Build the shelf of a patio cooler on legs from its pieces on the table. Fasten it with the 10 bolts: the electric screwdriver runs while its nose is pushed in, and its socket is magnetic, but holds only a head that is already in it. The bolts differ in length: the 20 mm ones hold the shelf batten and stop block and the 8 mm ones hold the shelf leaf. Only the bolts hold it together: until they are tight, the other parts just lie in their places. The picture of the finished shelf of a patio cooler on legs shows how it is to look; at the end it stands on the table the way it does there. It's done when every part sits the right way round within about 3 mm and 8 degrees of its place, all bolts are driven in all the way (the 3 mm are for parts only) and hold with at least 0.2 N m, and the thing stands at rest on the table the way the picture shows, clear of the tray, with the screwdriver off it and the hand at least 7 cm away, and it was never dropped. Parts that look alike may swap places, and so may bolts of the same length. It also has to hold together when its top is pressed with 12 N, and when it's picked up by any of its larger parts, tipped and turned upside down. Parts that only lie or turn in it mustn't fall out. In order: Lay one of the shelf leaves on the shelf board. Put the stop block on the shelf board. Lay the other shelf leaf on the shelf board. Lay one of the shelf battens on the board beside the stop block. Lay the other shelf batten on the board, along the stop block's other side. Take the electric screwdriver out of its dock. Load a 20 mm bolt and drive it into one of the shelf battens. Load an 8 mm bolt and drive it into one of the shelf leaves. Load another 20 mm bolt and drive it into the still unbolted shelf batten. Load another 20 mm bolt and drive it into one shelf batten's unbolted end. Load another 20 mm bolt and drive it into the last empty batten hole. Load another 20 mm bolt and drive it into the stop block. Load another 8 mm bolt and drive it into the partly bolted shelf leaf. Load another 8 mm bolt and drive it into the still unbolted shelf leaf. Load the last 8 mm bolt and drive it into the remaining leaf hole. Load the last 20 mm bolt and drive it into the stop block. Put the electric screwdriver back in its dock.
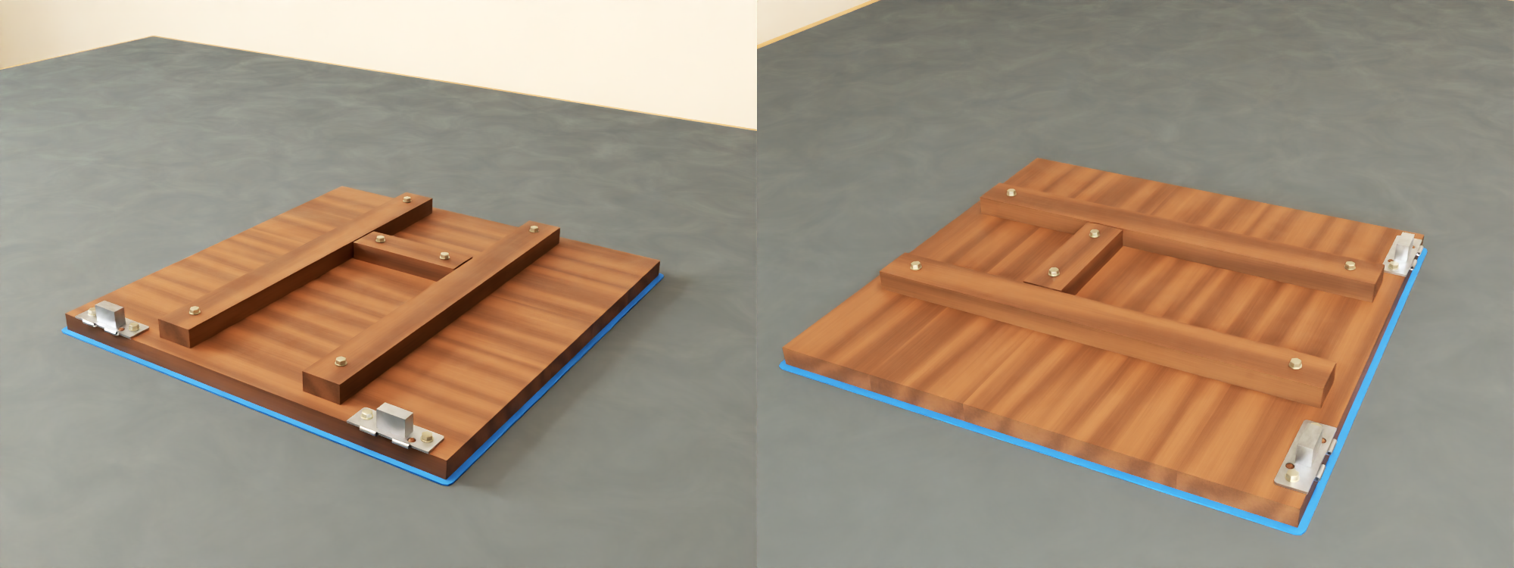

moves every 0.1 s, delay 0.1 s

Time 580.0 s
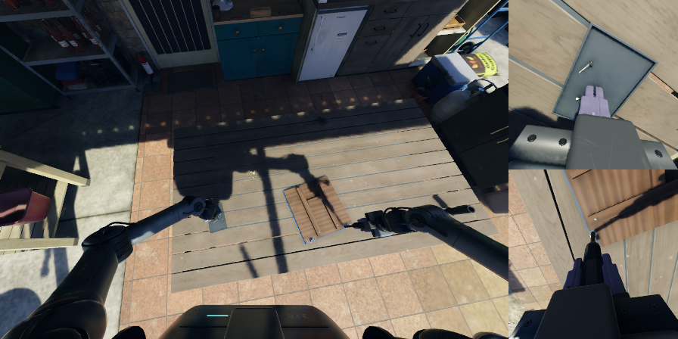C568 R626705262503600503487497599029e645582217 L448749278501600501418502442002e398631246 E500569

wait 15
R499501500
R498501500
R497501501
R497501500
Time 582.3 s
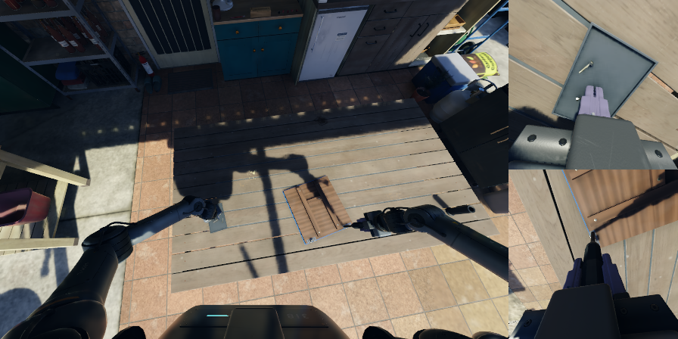C568 R625706262504600503487497599029e645582217 L448749278501600501418502442002e398631246 E500569

hold
hold
hold
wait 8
R500501500
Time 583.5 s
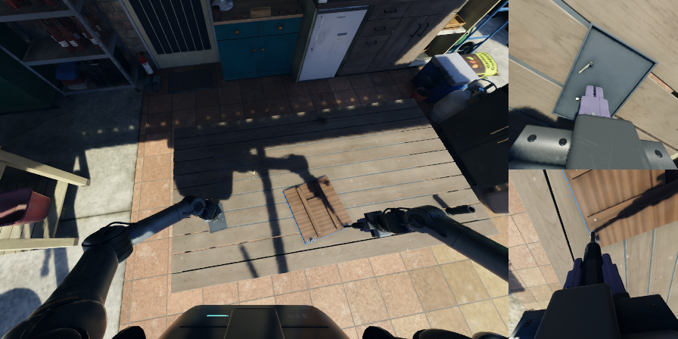C568 R625706262503600503487497599029e645582217 L448749278502600501418502442002e398631246 E500569

R500504500
R500505499
R500506499
hold
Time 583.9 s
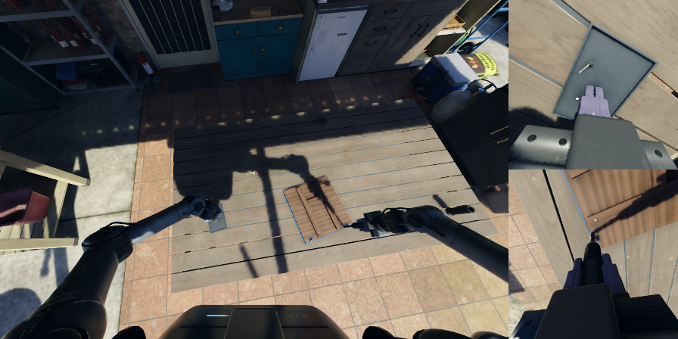C568 R625707262503600503487497599029e644583217 L448749278501600501418502442002e398631246 E500569

hold
hold
R499504499
hold
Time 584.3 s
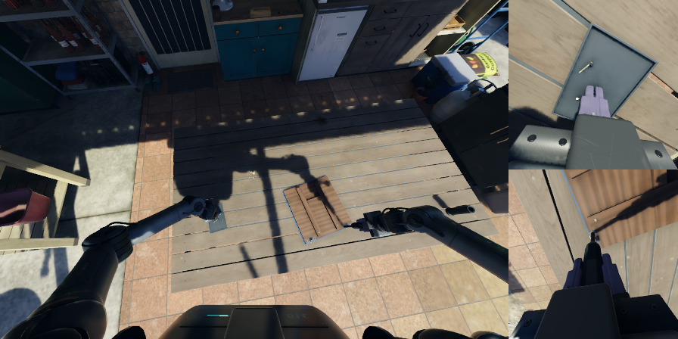C568 R625707262503600503487497599029e644584217 L448749278501600501418502442002e398631246 E500569

R499504499
hold
hold
R499505499500500501500
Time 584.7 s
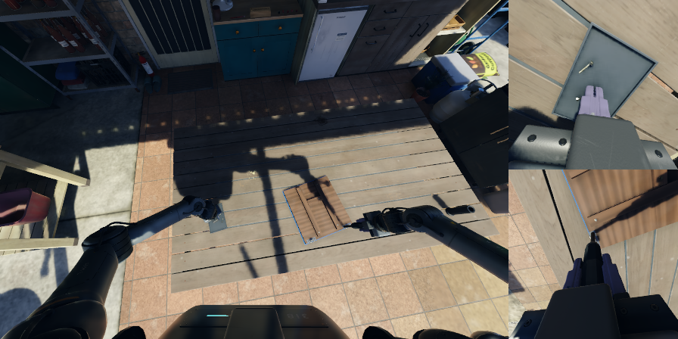C568 R625708262503600503486497599029e644584217 L448749278501600501418502442002e398631246 E500569

hold
R499504499
hold
hold
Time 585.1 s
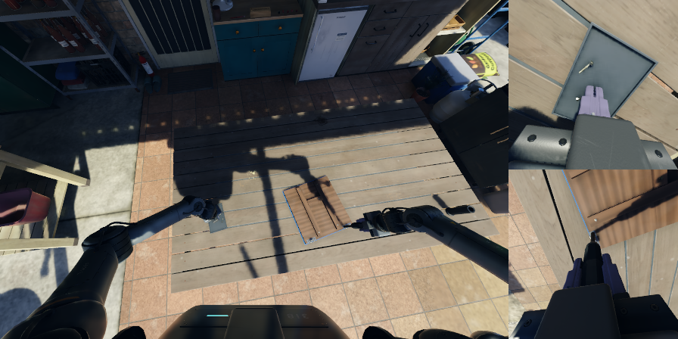C568 R625708262503600503486497599029e644584217 L448749278501600501418502442002e398631246 E500569

hold
hold
hold
hold
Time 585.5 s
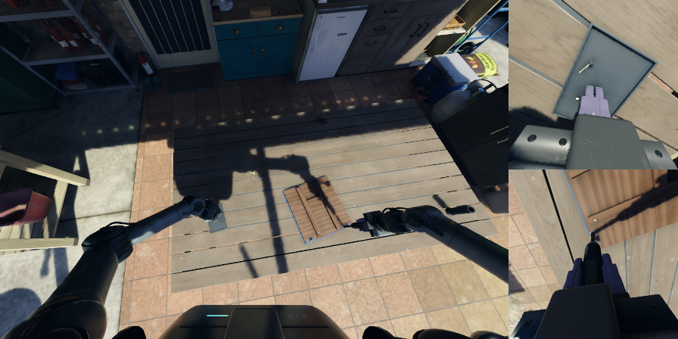C568 R625708262503600503486497599029e644584217 L448749278501600501418502442002e398631246 E500569

R499504499
hold
R499504499
hold
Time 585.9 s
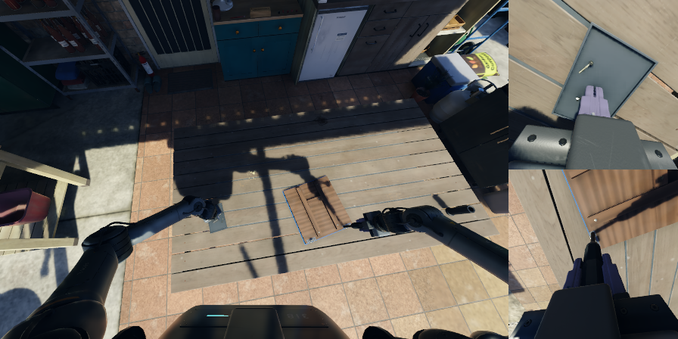C568 R625708262503600503486497599029e644584217 L448749278501600501418502442002e398631246 E500569

R499505499
hold
hold
hold
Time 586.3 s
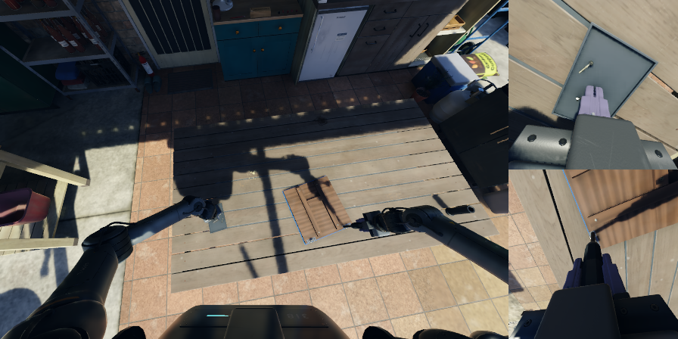C568 R625708262503600503486498599029e644584217 L448749278501600501418502442002e398631246 E500569

hold
hold
Re499506497
hold
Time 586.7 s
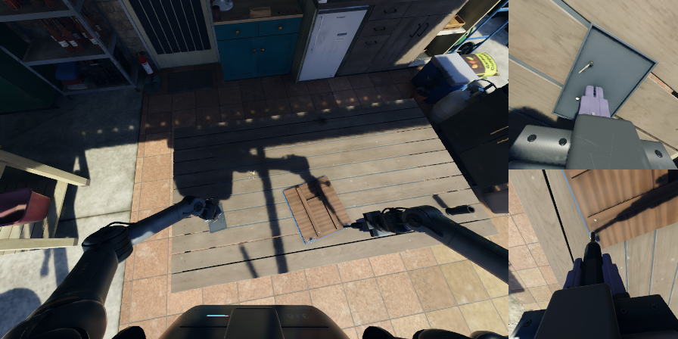C568 R625708262503600503486498599029e644585217 L448749278501600501418502442002e398631246 E500569

hold
hold
hold
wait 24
R499500498 L500496500
